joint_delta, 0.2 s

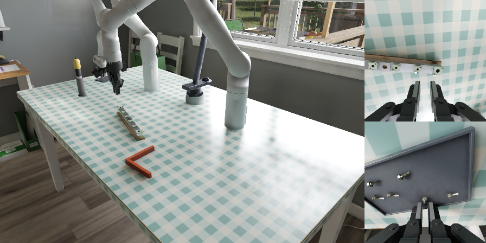R joints -48 39 23 133 9 -11 140, 181 -740 792, -4 -42 -91, 100 -8 0, 8. L joints 50 38 15 83 -24 60 -22, 425 -76 919, -9 -18 -98, -7 -98 18, 15. Camera 981 1032 1339, -59 -68 -44, -76 65 -1

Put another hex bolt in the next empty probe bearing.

R498507499501501493499501
